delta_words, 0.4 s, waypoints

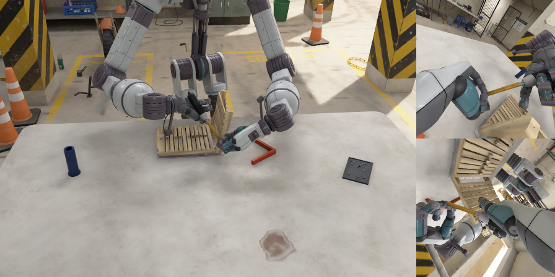R 36 719 1349, 99 -11 5, 0 46 89, 0, tips 84 118 98, 31 60 101, 7 50 88. L 47 861 1300, -77 49 41, 39 -14 91, 0, tips 24 -50 133, 28 -66 135, 9 -54 84. Base. Camera 966, 0 54 84, 100 0 0

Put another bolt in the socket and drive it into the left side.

R right 1 tipaway 0t499500501i500498495m500502495 L left 1 up 7 tipnear 4 tipright 7 open 1t502496498i500503499m500499497 B500500500
